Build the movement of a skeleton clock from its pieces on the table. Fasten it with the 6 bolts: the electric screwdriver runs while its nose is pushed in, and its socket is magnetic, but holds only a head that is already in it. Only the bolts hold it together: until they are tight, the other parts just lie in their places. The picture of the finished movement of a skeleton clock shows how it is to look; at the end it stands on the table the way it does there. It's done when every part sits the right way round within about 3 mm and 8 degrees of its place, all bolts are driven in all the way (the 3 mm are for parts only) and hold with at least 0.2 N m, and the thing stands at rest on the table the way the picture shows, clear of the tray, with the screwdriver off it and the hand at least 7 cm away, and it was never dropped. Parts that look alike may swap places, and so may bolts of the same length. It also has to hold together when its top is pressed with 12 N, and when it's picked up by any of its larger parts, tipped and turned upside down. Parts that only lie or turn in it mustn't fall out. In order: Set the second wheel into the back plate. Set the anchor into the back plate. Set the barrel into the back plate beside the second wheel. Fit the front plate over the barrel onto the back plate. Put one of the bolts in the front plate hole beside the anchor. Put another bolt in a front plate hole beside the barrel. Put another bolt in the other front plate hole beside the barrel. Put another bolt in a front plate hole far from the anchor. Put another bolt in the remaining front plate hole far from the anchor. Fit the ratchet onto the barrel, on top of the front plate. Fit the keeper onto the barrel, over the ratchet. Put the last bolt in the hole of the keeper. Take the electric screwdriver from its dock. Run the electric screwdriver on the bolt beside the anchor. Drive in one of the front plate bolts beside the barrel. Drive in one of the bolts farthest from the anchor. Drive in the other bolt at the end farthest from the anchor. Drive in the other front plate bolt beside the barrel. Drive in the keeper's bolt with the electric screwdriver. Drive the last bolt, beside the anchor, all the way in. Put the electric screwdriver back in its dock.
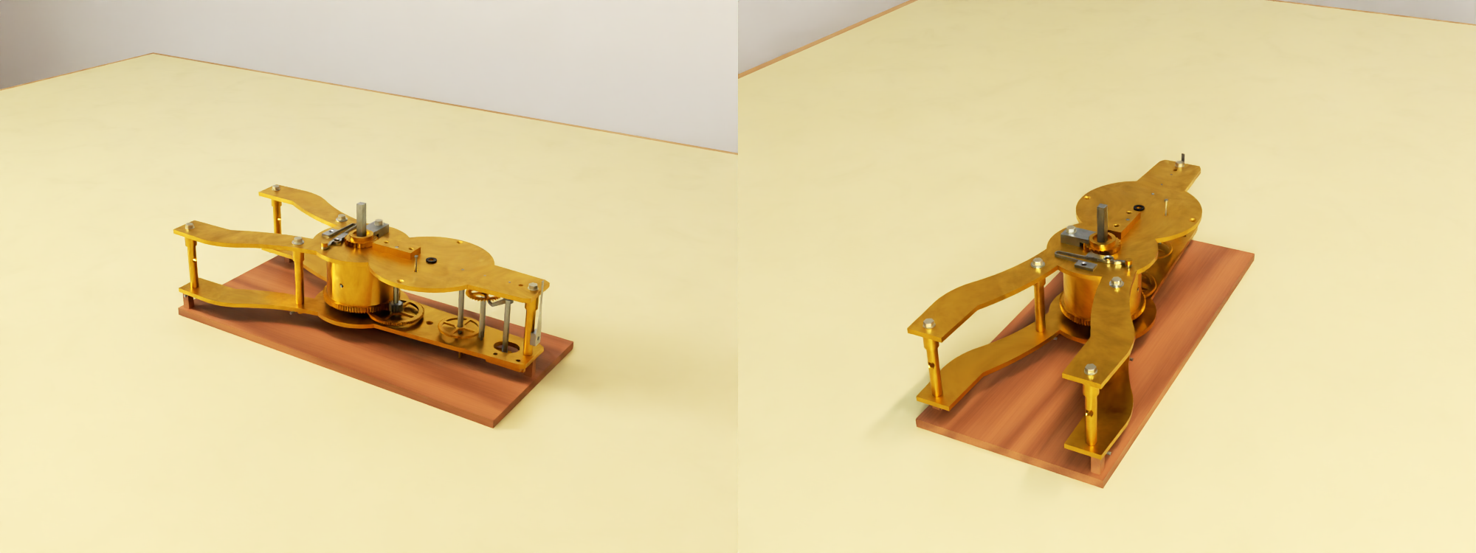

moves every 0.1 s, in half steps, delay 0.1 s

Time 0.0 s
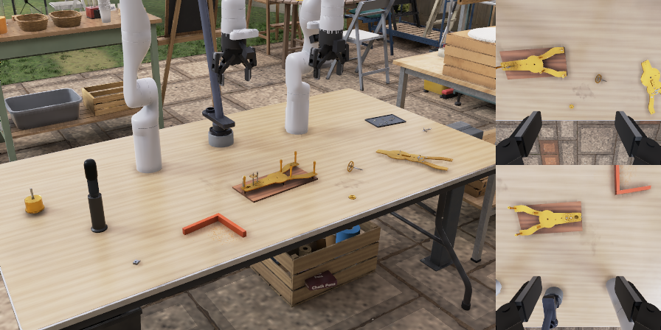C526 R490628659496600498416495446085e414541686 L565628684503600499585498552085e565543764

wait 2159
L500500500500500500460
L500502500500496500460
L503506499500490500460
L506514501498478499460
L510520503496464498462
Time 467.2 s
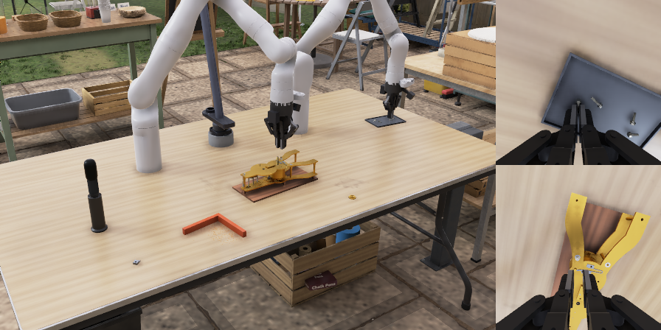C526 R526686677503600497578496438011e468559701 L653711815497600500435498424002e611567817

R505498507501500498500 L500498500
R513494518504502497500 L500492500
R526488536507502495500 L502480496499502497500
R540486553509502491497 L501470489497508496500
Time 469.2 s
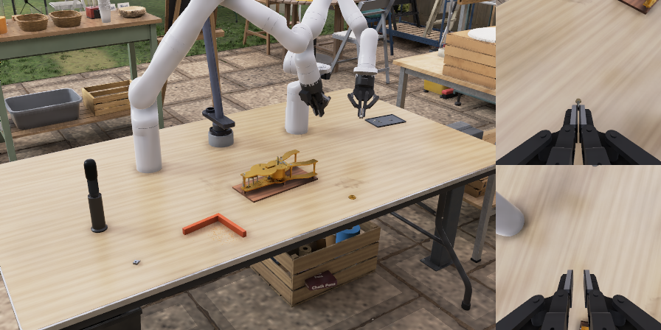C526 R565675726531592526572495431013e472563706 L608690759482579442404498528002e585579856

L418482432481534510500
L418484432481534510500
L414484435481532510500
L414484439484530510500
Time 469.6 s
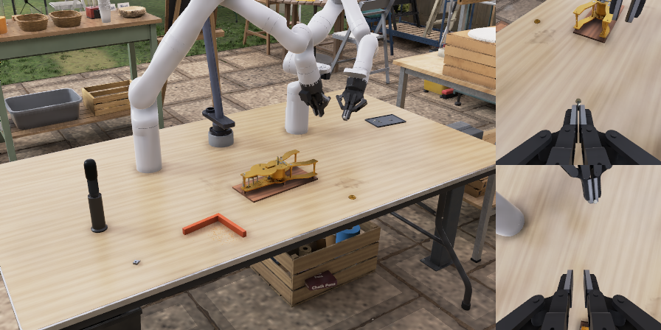C526 R565675726531592526572495431013e472563706 L589686743459568438415498553002e602591856

L418486446486528510500
L427490453486524509500
L443492463489518508500
L461496475495512506500
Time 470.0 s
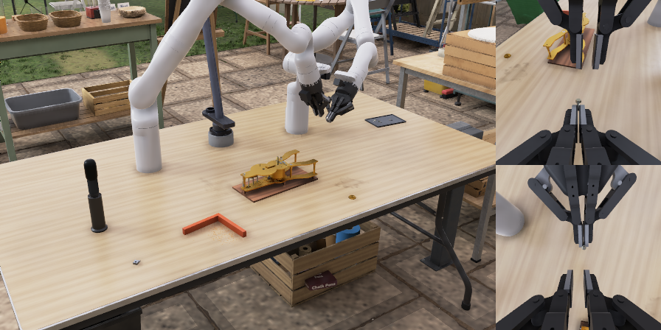C526 R565675726531592526572495431013e472563706 L574684733444559441427498568002e619600848

L480498487498506504500
L491498495
hold
L502500501
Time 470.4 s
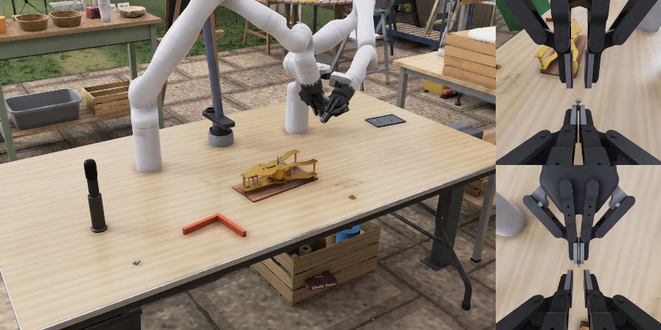C526 R565675726531592526572495431013e472563706 L571684731442558443429498570002e622602846

hold
hold
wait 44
R500502500
R502506501503500499500
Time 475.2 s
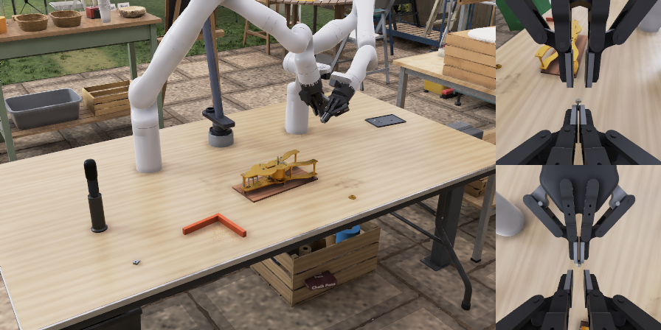C526 R565675726531592526572495431013e472563706 L571684731442558442429498570002e622602846

R504514502505498498500
R504520502505498498500
R504520505504500497500
R504516509504500497500
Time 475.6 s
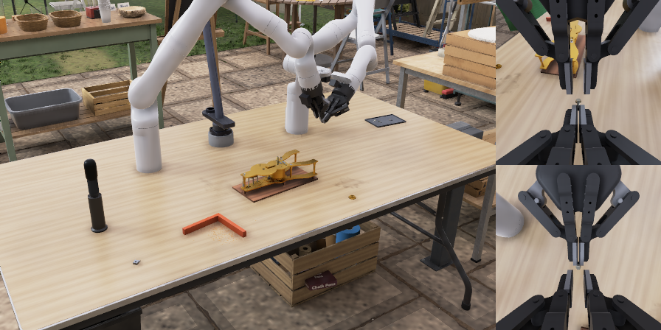C526 R565678727532590529573496432013e474564704 L571684731442558442429498570002e622602846

R504512505
R504506500500500500500
R502502501
hold
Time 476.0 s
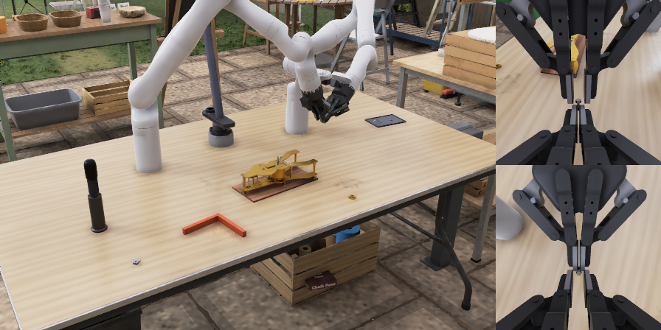C526 R566680727532590530573497432013e475565703 L571684731442558442429498570002e622602846

R500500500
hold
R499500502500500500487
R500500500
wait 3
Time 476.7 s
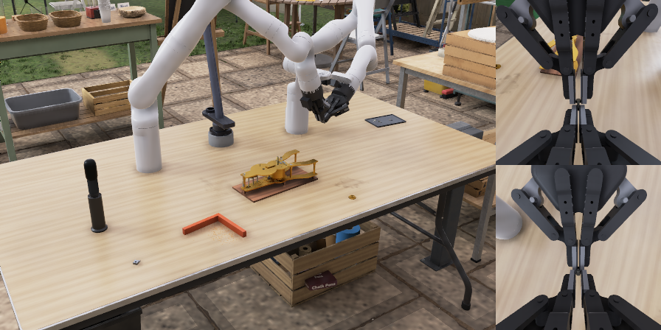C526 R566680727532590529573496431006e475565704 L571684731442558443429498570002e622602846

hold
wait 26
L500500500500500500514
L500500500500500500504
hold
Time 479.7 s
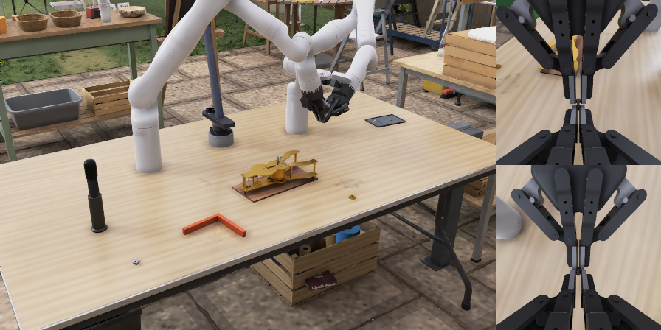C526 R566680727532590529573496431005e475565704 L571684731442558443429498570002e622602846

hold
hold
hold
R501498498 L502498501
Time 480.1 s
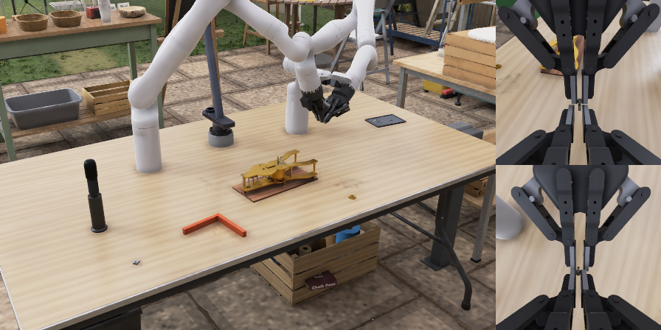C526 R566680727532590530573497432005e475565704 L571684731442558443429498570010e622602846

R499492497 L506494505
R496486491500496500500 L513490514
R489482478497490501500 L519486524
R480486465495480504500 L532488535504500497500
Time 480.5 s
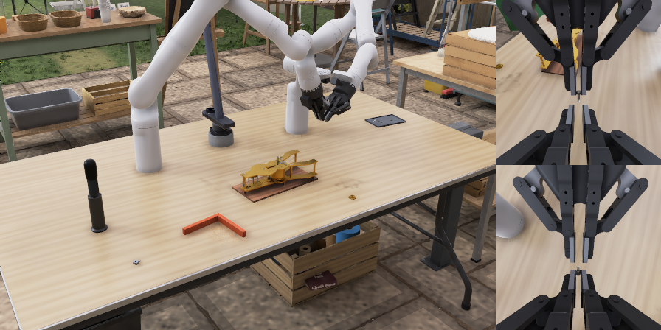C526 R565678726532590530574496433005e475564703 L573682733442558443429498570010e619601848

R474490455493466505500 L543494547507502495500
R468498440489454508500 L554502560509506491500
R463508429486444509500 L562512571511506488500
R461512423485440508500 L568518576515506485500
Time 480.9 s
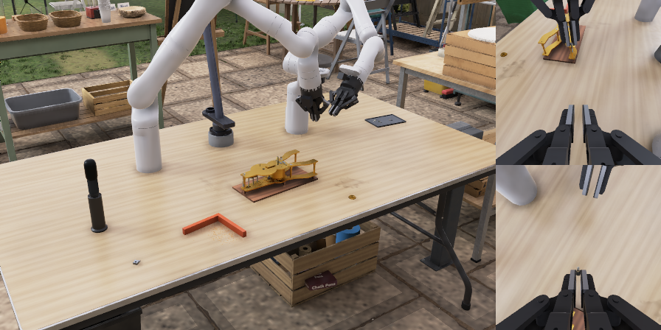C526 R558676715520593531590495456005e475565697 L583681744444563446430498571010e610597854

R464512422483438507500 L569520579516506486500
R465512425482438504500 L568522578516508486500
R465512425481438501500 L563524574515508485500
R464512427482442500500 L562522571515508485500
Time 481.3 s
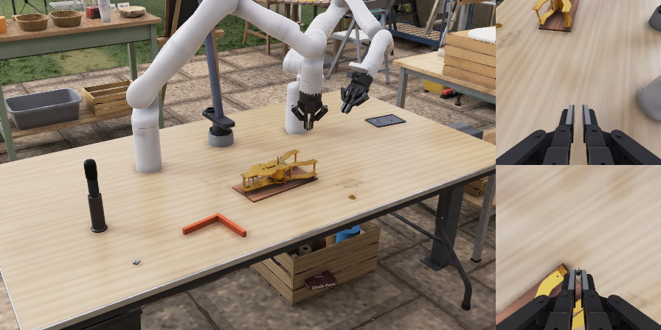C526 R548680697503597523600496507005e480569689 L599685762450575456433499574010e600592858

R466508431483444498500 L561520573515506485500
R468508427484444496500 L563520574515506485500
R466510423485442494500e473484457 L565522575515506485500
R462514426484440492500e462480439 L569522575516506483500
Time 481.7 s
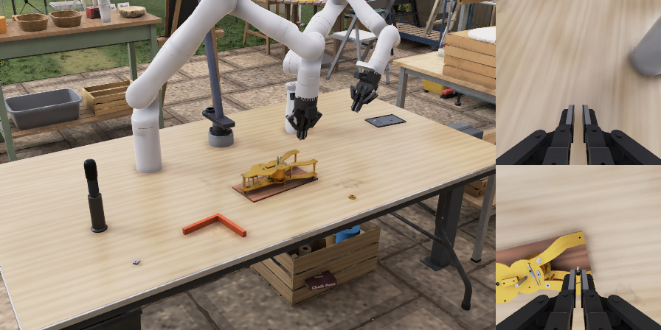C526 R541682682499599513590496543005e478568686 L610689775456583464435499576010e598590858

R467518433488444489500 L572524578516506483500
R472520445489452490500 L572526583516506483500
R478528459492468494500 L572526583516506483500
R489528474496480495500 L569524579516508483500
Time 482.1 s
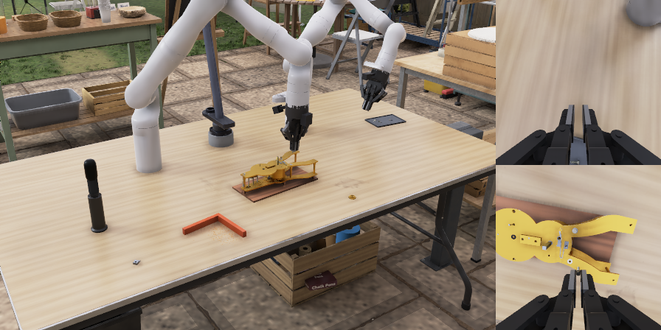C526 R533686668502600504567496574005e471564676 L625693792466590474438499579010e597589858

R495524488 L562522571513506484500
R498518495498498499500 L553518559511506488500
L537514542507504490500
L521510525505502494500
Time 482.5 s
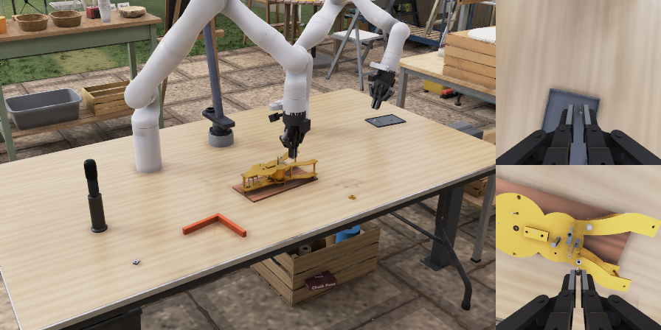C526 R532691665503600502562496578005e471565674 L638697807474595483442498581010e597590859

L509506514
hold
R500500500
hold
hold
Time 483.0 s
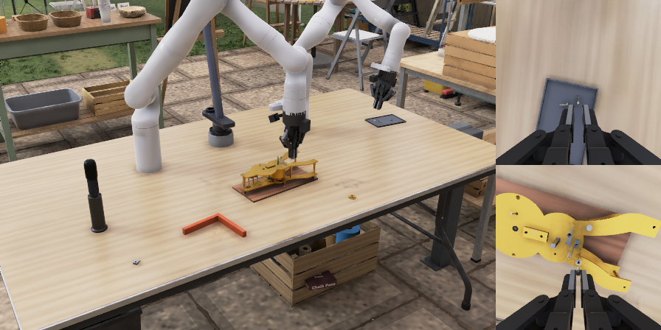C526 R532691665503600502562496578005e471565675 L639698808475596485442498581010e597590859

hold
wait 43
R500504500
R500508500
R499512502
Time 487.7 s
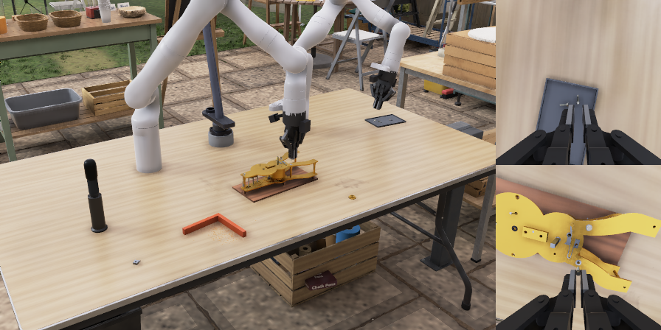C526 R532691665503600502562496578005e471565675 L639698808475596485442498581010e597590859

R501514503
R501514503
R500510500
R500504500
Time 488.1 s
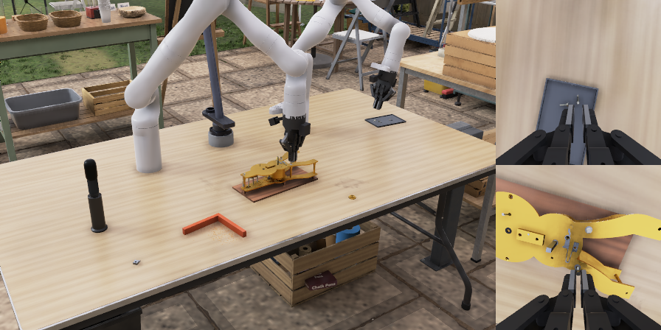C526 R532694666503600502562496578005e473566674 L639698808475596485442498581010e597590859

R500504500
hold
R500506500
hold
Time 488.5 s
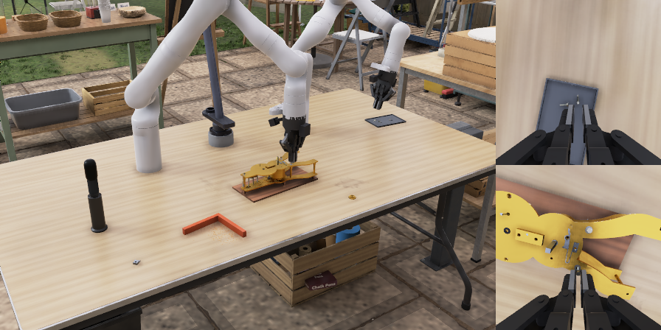C526 R532695666503600502562496578005e473566674 L639698808475596485442498581010e597590859

hold
R499508502
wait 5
R500506500
hold
R501504498
hold
hold
hold
hold
R500504500
R499504502
hold
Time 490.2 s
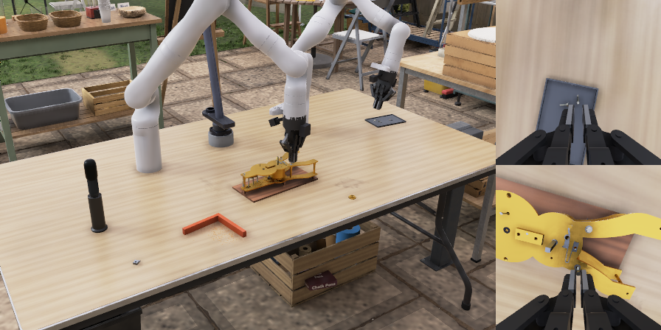C526 R532695666503600502563496578005e473566674 L639698808475596485442498581010e597590859

hold
hold
R498504499
hold
R499504497
R501504498
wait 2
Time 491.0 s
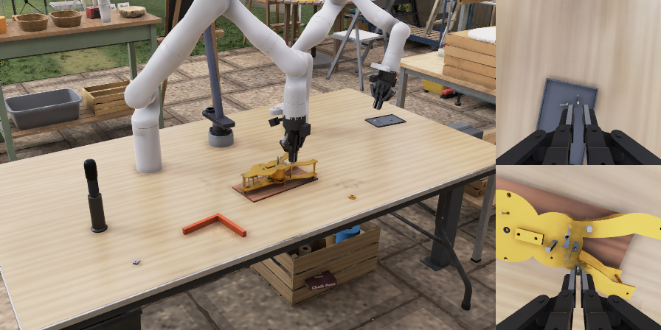C526 R532695665503600503562496578005e473566674 L639698808475596485442498581010e597590859

R498506499
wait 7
R499504497
hold
hold
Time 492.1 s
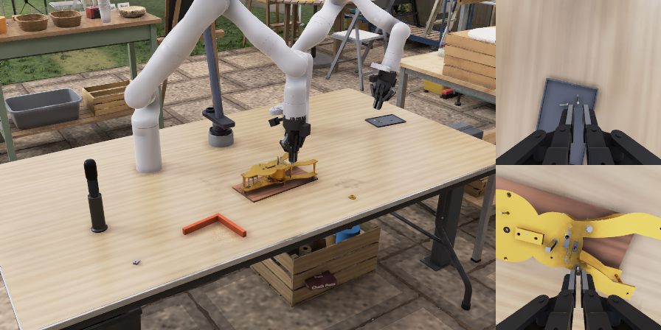C526 R532695665503600503563496578005e473566674 L639698808475596485442498581010e597590859

hold
R500504500
hold
R502504501
R501504503
hold
R498504504
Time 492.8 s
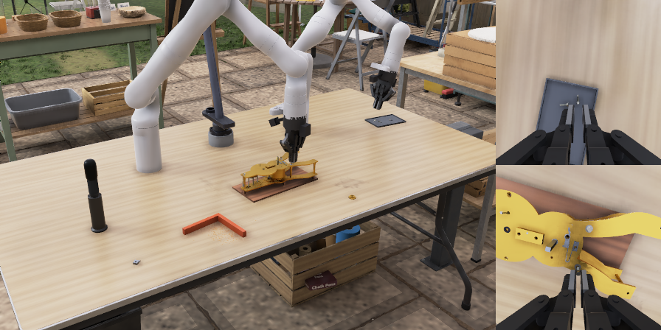C526 R532695665503600502563496578005e473566674 L639698808475596485442498581010e597590859

hold
R497504501
hold
R496504498
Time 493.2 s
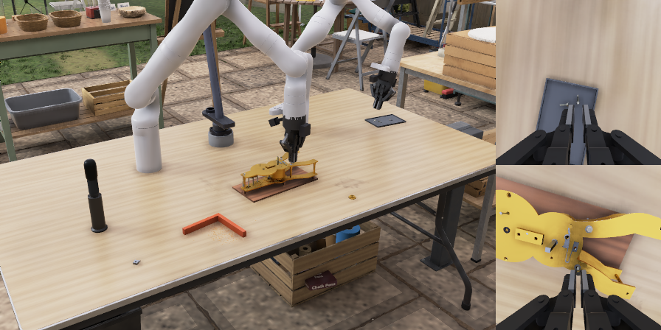C526 R532695665503600502562496578005e473566674 L639698808475596485442498581010e597590859

R498504499
hold
R502502501
hold
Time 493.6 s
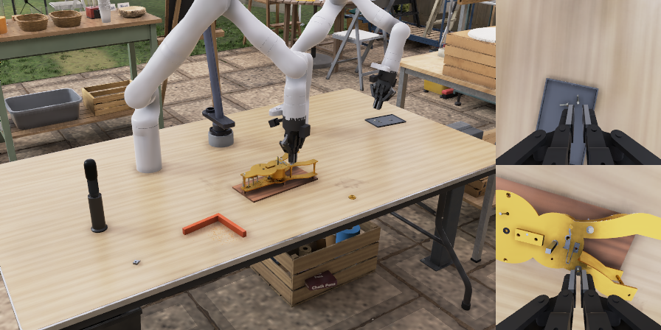C526 R532695665503600502563496578005e473566674 L639698808475596485442498581010e597590859

hold
hold
hold
hold
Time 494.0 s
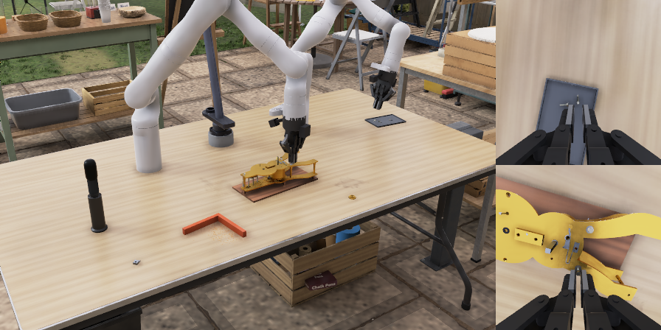C526 R532695665503600502562496578005e473566674 L639698808475596485442498581010e597590859

hold
hold
R500502500
R500504500
hold
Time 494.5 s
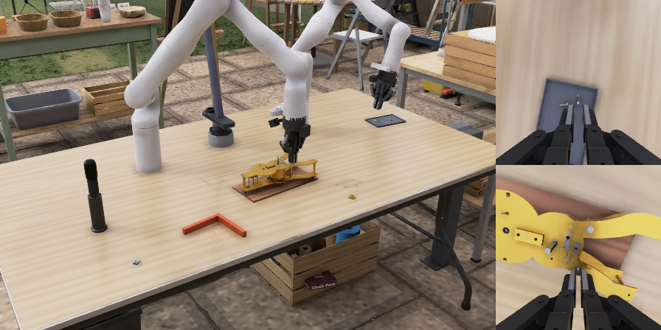C526 R532695665503600502562496578005e473566674 L639698808475596485442498581010e597590859

R500504500
hold
hold
hold
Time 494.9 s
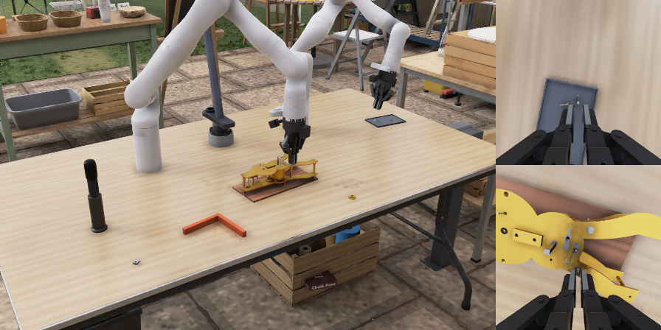C526 R532696665503600502562496578005e474567674 L639698808475596485442498581010e597590859

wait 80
R499500502500500500514
R499500502500500500505
hold
hold
hold
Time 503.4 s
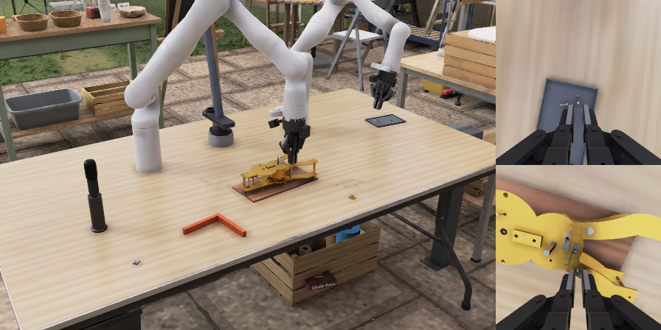C526 R532696666503600502562496578011e474567674 L639698808475596485442498581010e597590859

R501500498
L500502500
R500496500 L499506497
R499488502 L496514495
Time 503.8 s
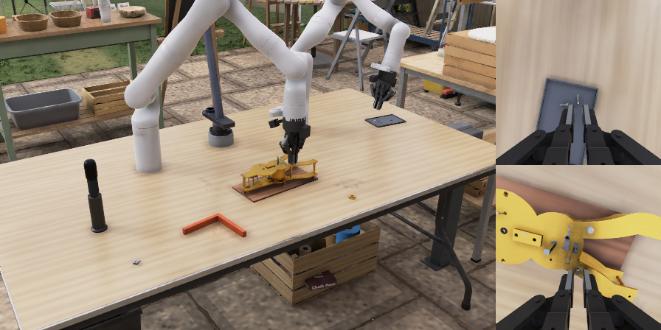C526 R532696665503600502562496578011e474567674 L639698808475596485442498581010e597590859

R500474500 L494524495500498500500
R501466498 L489534494
R498464499 L489536492500496500500
R500466500 L489536492
